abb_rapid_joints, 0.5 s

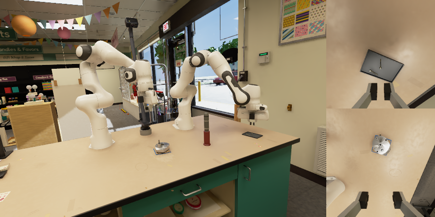R joints 15 -20 25 145 12 53 -66, 386 -79 1050, -1 4 -100, 99 12 0, 42. L joints -2 26 -30 129 22 30 74, 497 668 849, -2 3 -100, 83 55 -1, 11. Camera 1318 -374 1227, -91 38 -18, 40 91 -7
T_ROB_R: MoveAbsJ [14.7,-19.8,25.0,144.8,12.2,52.6,-65.9], vmax, fine, tool0;
T_ROB_R: g_MoveTo 41.6;
T_ROB_L: MoveAbsJ [-2.5,25.9,-30.4,129.1,21.7,30.4,74.2], vmax, fine, tool0;
T_ROB_L: g_MoveTo 11.2;

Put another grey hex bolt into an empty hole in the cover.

T_ROB_R: MoveAbsJ [14.6,-19.9,25.2,144.8,11.9,52.6,-65.4], vmax, fine, tool0;
T_ROB_L: MoveAbsJ [13.0,39.0,-39.4,127.2,10.5,26.0,93.6], vmax, fine, tool0;
